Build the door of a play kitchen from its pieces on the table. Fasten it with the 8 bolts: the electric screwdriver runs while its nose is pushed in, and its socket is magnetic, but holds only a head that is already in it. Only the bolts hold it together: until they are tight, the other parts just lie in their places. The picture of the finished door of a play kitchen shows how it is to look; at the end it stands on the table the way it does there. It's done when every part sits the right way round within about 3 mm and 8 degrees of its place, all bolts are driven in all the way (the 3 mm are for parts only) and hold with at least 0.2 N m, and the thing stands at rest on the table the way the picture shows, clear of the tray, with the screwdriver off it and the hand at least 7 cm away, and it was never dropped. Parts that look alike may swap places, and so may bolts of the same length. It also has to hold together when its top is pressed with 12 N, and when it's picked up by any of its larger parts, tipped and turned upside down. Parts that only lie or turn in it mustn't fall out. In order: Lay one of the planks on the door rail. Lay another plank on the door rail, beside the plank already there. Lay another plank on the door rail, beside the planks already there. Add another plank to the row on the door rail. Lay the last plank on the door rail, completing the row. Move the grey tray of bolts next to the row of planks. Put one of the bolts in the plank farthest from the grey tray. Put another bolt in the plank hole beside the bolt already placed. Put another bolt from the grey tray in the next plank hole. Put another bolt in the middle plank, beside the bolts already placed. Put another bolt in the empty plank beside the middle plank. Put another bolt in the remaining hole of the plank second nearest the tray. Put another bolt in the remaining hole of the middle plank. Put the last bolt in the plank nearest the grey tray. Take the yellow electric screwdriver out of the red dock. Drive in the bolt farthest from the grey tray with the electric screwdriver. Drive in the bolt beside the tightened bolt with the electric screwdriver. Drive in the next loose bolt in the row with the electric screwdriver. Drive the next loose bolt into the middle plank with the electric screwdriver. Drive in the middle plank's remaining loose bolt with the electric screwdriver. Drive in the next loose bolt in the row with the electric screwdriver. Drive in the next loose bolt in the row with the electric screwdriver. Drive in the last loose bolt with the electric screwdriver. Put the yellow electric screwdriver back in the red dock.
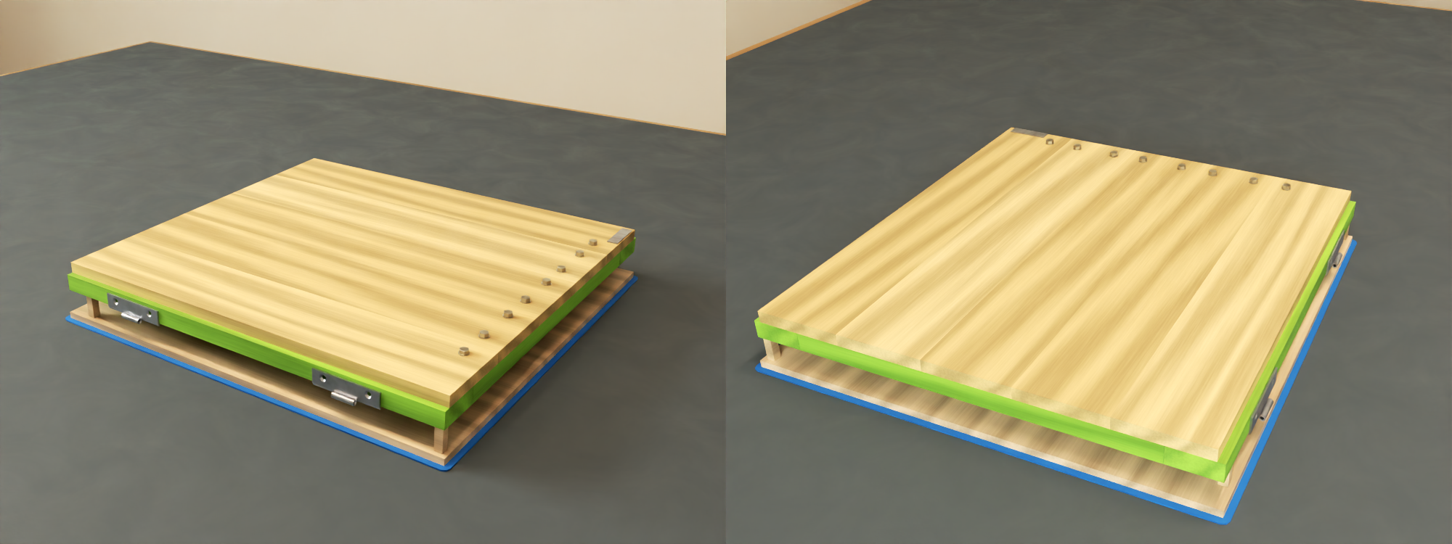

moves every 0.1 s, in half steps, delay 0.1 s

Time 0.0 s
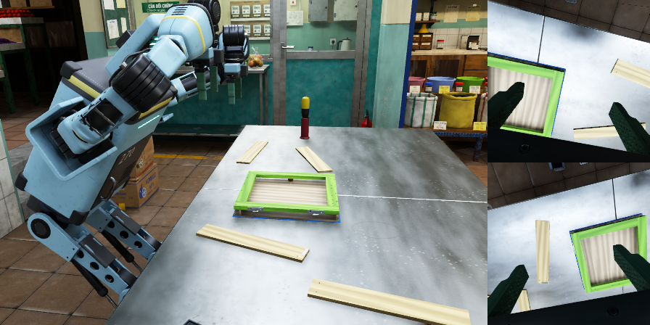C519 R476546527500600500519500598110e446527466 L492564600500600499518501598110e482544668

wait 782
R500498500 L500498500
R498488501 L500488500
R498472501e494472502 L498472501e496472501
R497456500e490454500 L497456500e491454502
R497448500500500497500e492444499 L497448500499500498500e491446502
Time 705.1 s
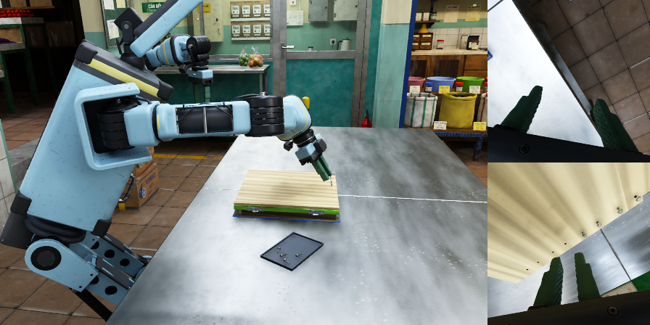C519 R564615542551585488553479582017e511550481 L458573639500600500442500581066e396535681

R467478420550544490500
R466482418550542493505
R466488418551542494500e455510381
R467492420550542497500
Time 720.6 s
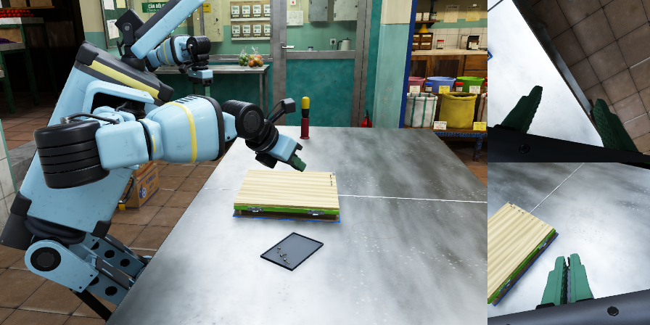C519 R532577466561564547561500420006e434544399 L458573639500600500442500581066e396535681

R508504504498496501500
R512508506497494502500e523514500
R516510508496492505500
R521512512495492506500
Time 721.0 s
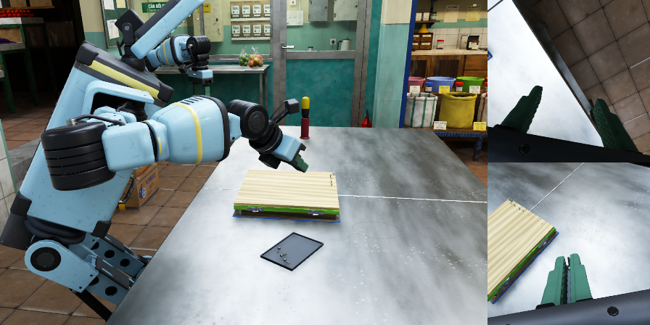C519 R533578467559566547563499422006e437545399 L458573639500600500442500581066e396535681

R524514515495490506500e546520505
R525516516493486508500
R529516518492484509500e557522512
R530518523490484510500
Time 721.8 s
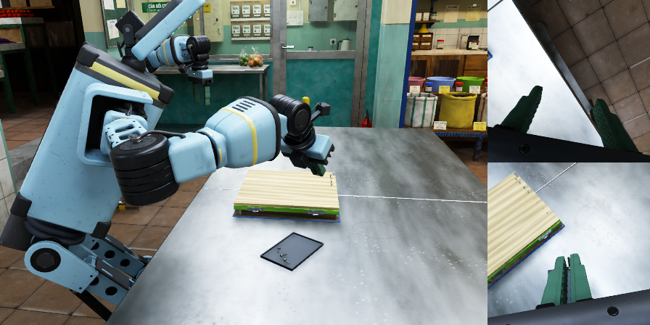C519 R545585476539578550579500439006e462554405 L458573639500600500442500581066e396536681

R536518541483472510500e581498547
R534518542480470510500 Le500508500
R533510543479470508500e577484559
R529512546477468510500 Le503506500
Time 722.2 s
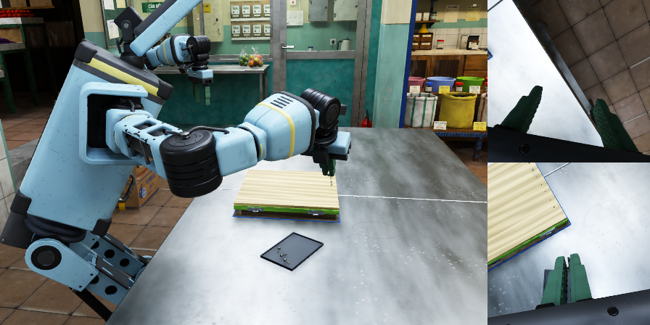C519 R553588485522586545591500457006e479555415 L458573639500600500442500581066e396535680

R532498546476466505500e570466573
R528514547475464506500e565470576
R529500548475464504500
R524504545472464503500e552472586
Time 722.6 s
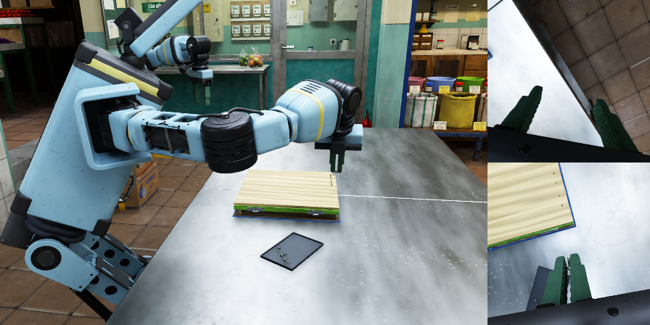C519 R559590495506594533598500482006e495549431 L458573639500600501442500581066e396535681

R523498548472462499500 Le499496498
R520506550470462497500e538470587
R513510550469464496500 Le500506500
R512496556470462493500e522462586
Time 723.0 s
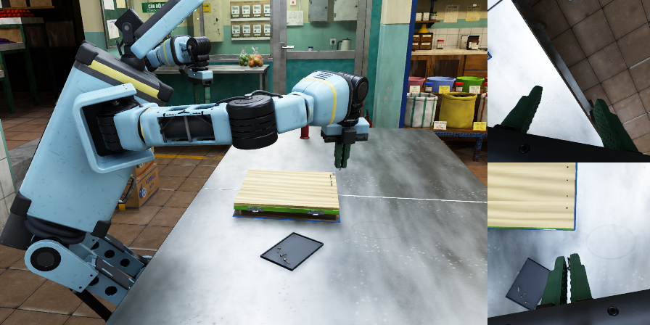C519 R564592505498599512599501511006e505544451 L458574639499600500441499581066e396535681

R505514554467464493500 Le503508500
R509496558468464487500e510466583
R504506552466464488500
R507480555471466484500e498462574
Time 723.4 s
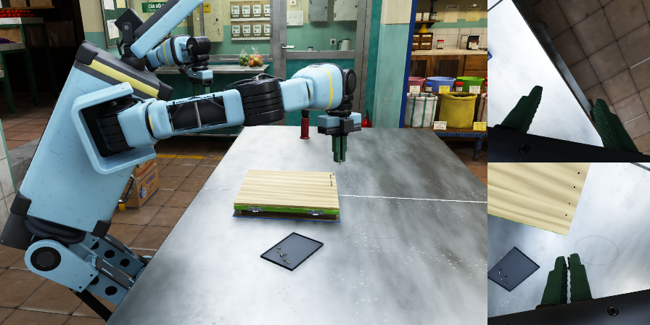C519 R566593517505599488592500538006e509538469 L458574639499600500442499581066e396536681

R503480550472470483500
R502468546475474484500e491464557
R500464543478478484500
R499460538482482486500e485466546
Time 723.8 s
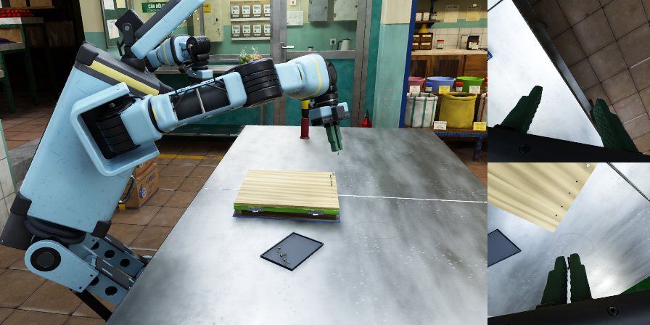C519 R567587529522593470581500559006e508530484 L458573639500600500442499581066e396535681

R497464532486488488500
R496464525490492490500
R496470521492494493500e488476524
R498480514495496496500
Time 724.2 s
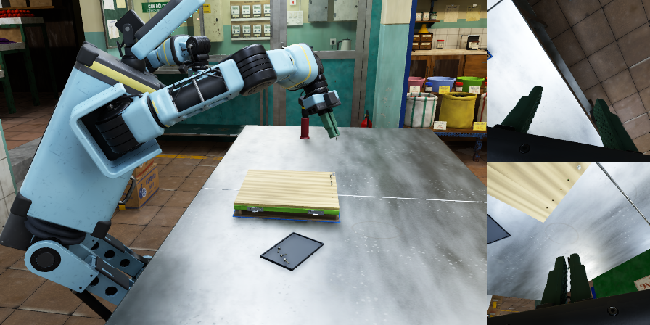C519 R566579536534587463574500567006e505524492 L458573639500600500442499581066e396536681

R499486508
hold
hold
hold
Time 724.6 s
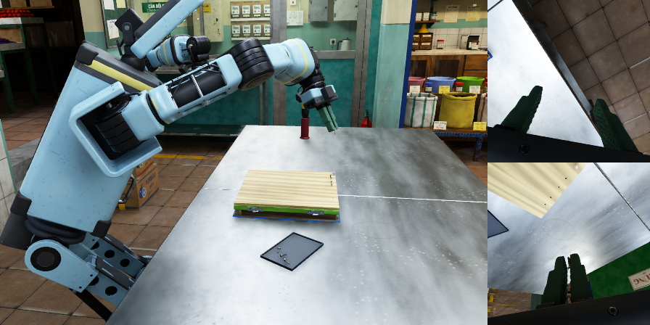C519 R566576538536585462573500568006e504522495 L458573639500600500442500581066e396535681

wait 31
R500502500
R500512500
R500524500
R500544500500498500500
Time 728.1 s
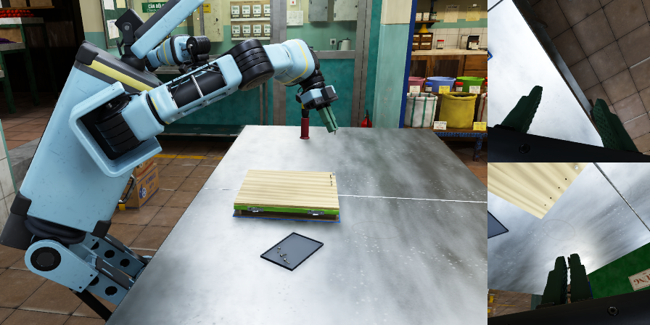C519 R566577538536585462573500568006e504522495 L458573639500600500442500581066e396535681

R500562500
R500578500
R498586501
R498592501
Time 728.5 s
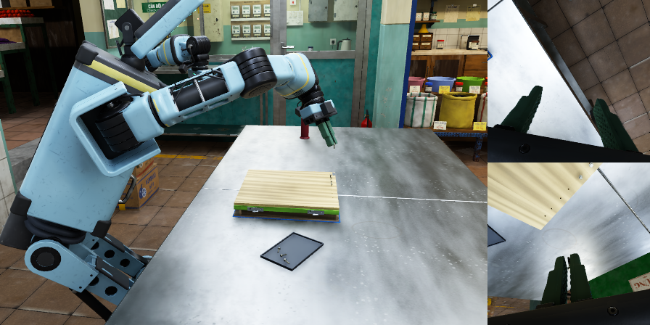C519 R566590538536585462573500569006e506528495 L458573639500600500442500581066e396535681

R500592500
R500588500e507540512
R500580500499500498500
R498566501
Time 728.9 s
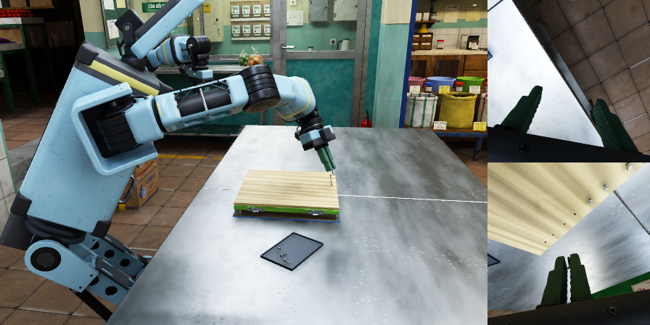C519 R566610538536585462573500569006e508538497 L458573639500600500442500581066e396536681

R501550502
R500534500
R500516500
R500506500
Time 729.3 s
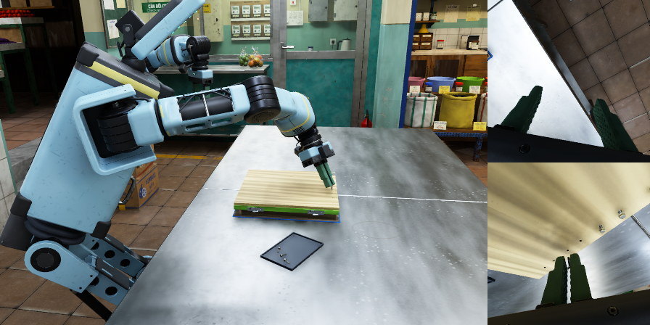C519 R566621538536585462573500569006e509544499 L458573639500600500442500581066e396536681

hold
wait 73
R500502500
R502504499
R502504499
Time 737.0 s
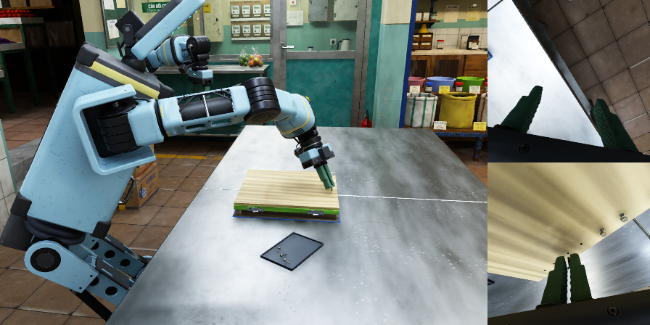C519 R566622538536585462573500569006e509545499 L458573639500600500442500581066e396536681

R500504500
R500506500
hold
R500504500
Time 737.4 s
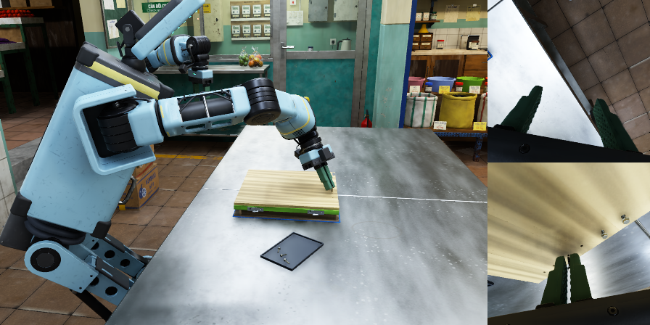C519 R566623538537585462573500569006e509545499 L458573639500600500442500581066e396536681

hold
R500504500
R500504500
hold
